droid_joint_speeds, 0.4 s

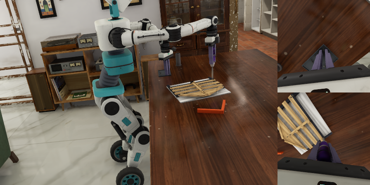R joints 89 22 -84 46 -94 94 -111, 625 -234 143, 0 0 -100, 70 71 0, 35. L joints 85 25 -105 103 -98 75 -150, 406 73 15, 0 0 -100, -77 -63 0, 12. Torso joints 320. Base. Camera -128 -1794 663, 14 92 -37, 97 -20 -13

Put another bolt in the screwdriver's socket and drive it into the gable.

[0.00, 0.00, 0.00, 0.00, 0.00, 0.00, 0.00, 1.00, 0.00, 0.00, 0.00, 0.00, 0.00, 0.00, 0.00, 0.95, 0.000, 0.000, 0.000, 0.000]
